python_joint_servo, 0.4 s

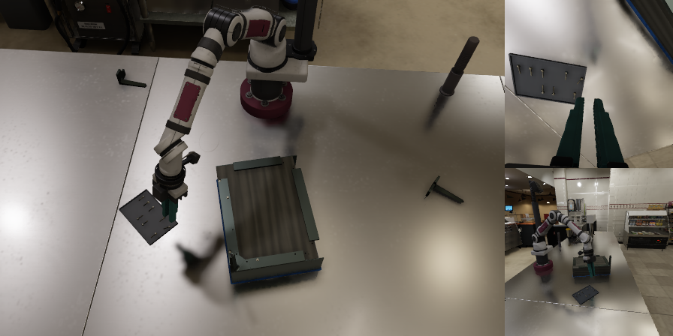R joints 22 47 79 -18 49 6, 492 -218 97, 18 -14 -97, 61 80 0, 13. Camera 981 36 1108, -54 -5 -84, -8 100 0
arm.servo_j([0.389, 0.821, 1.371, -0.314, 0.852, 0.099])
arm.gripper.move(0.013)

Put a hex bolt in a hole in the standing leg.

arm.servo_j([0.473, 0.880, 1.478, -0.249, 0.672, 0.097])
